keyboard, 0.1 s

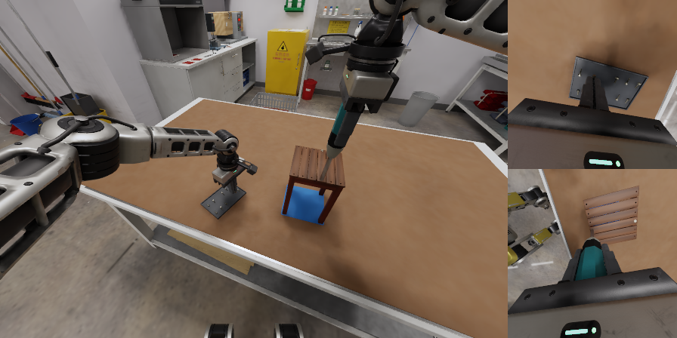R 177 190 299, 1 100 0, 28 0 96, 34. L -78 492 400, 2 100 -1, -60 0 -80, 2. Base. Head 0 44. Camera 529, 0 70 72, 100 0 0

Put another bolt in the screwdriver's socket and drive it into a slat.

R> x33 L> d6 r8 s2 k1 q1 l2 x2
